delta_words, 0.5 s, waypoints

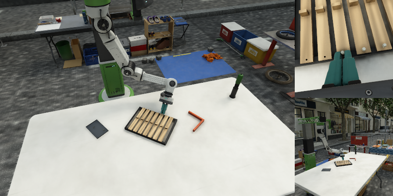R 90 996 913, -28 76 -58, -90 0 44, 6. Base. Camera 1032, -2 68 73, 100 3 0

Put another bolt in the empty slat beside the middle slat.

R down 4 close 6
